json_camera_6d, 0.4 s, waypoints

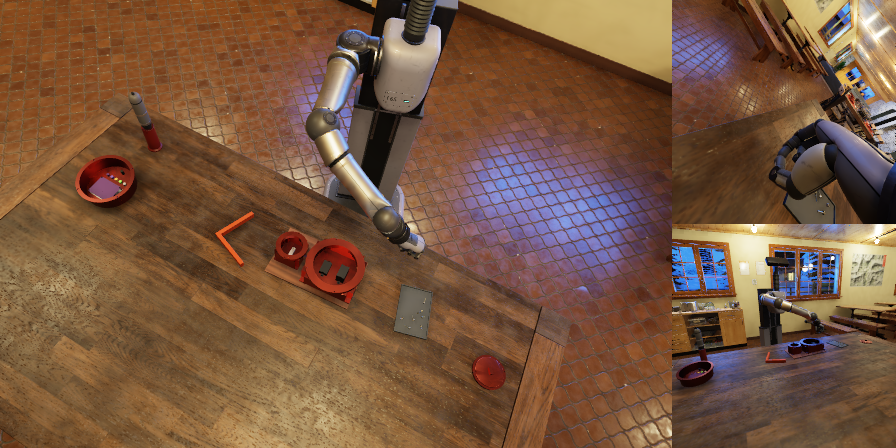R 218 84 1272, -6 52 85, 98 17 -4, 0, tips 15 34 91, 16 44 92, 6 37 56, -9 35 50. Base. Camera 1168, 10 -51 -85
{"arm": {"position": [0.218, 0.084, 1.272], "rotation": [0.166, -0.839, 0.519, 0.984, 0.173, -0.035], "gripper": 0.000, "thumb": [0.015, 0.034, 0.091], "index": [0.016, 0.044, 0.092], "middle": [0.006, 0.037, 0.056], "ring": [-0.009, 0.035, 0.050]}, "base": [0.000, 0.000, 0.000]}

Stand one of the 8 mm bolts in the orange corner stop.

{"arm": {"position": [0.164, 0.061, 1.242], "rotation": [0.307, -0.802, 0.512, 0.950, 0.292, -0.111], "gripper": 0.001, "thumb": [0.015, 0.037, 0.089], "index": [0.017, 0.041, 0.090], "middle": [0.006, 0.037, 0.056], "ring": [-0.009, 0.035, 0.049]}, "base": [0.000, 0.000, 0.000]}
